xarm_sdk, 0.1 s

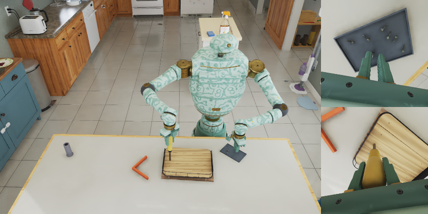R 535 -316 200, 0 -1 -100, -71 70 -1, 34. L 418 116 31, 0 -1 -100, -96 -27 1, 14. Base. Camera 1642 -248 1305, -79 -8 -60, -7 100 -4
right.set_servo_cartesian([535.1, -315.5, 200.2, -179.6, -0.1, -134.7])
right.set_gripper_position(263)
left.set_servo_cartesian([417.9, 115.6, 31.1, 179.7, -0.3, -74.0])
left.set_gripper_position(109)
base.move(0.0, 0.0, 0.0)

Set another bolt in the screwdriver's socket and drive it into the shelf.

right.set_servo_cartesian([534.6, -315.4, 195.2, -180.0, -0.2, -134.8])
right.set_gripper_position(2)
left.set_servo_cartesian([415.8, 124.3, 34.7, 179.7, -0.3, -74.0])
left.set_gripper_position(71)
base.move(0.0, 0.1, 0.0)
